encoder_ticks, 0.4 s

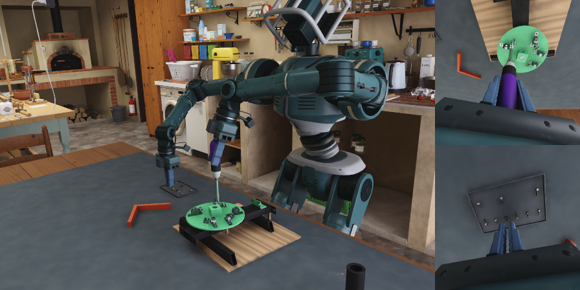R joints 66 74 -93 100 -101 66 -150, 390 -407 37, -1 1 -100, 3 100 1, 7. L joints 104 18 -101 103 -97 71 -116, 463 -16 242, 32 -14 -94, 41 91 1, 29. Torso joints 400. Base. Camera 1094 800 584, -60 -75 -28, -77 63 -5
2798,2892,991,3188,896,2798,340,7,3229,2247,896,3221,947,2856,724,29,400,0,0,2048

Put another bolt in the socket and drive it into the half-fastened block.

2819,2882,949,3178,891,2777,345,9,3230,2248,897,3222,947,2856,724,0,400,0,0,2048
